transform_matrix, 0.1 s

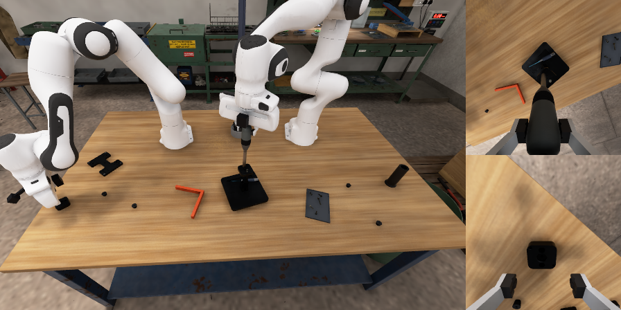R 458 -778 64, 0 -1 -100, -79 -62 0, 65. L 409 -17 333, -1 0 -100, 50 87 0, 36. Camera 991 -105 770, -72 5 -69, 6 100 1
right matrix: 0.617 -0.787 0.002 0.458 -0.787 -0.617 -0.009 -0.778 0.008 0.005 -1.000 0.064; gripper: 0.065
left matrix: -0.866 0.501 -0.007 0.409 0.501 0.866 0.003 -0.017 0.007 -0.001 -1.000 0.333; gripper: 0.036

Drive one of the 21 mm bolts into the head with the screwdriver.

right matrix: 0.617 -0.787 0.001 0.458 -0.787 -0.617 -0.009 -0.778 0.008 0.005 -1.000 0.064
left matrix: -0.865 0.501 -0.004 0.408 0.501 0.865 -0.001 -0.017 0.003 -0.003 -1.000 0.329; gripper: 0.000
